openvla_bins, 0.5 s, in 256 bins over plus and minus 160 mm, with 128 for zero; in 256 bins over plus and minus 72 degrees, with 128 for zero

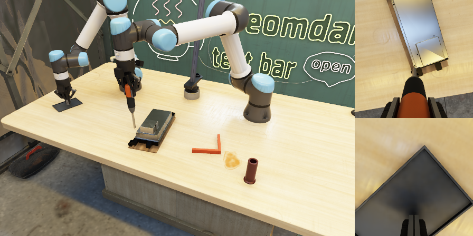R -649 -102 1596, 0 84 54, 100 0 0, 0. L -206 -117 1161, 3 83 55, 82 30 -49, 35. Camera 811, 0 -84 -54

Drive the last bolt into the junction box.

127 123 123 128 128 128 42 128 128 128 128 128 128 75
